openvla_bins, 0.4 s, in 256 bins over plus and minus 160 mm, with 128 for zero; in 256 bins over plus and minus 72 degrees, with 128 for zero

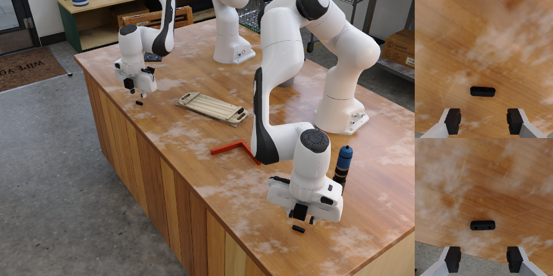R -294 -192 1684, 2 80 60, 82 33 -47, 50. L 266 222 1124, 4 78 63, 91 24 -35, 50. Camera 917, -2 -80 -60

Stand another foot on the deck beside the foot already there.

128 128 128 128 128 128 158 125 138 133 167 142 114 159
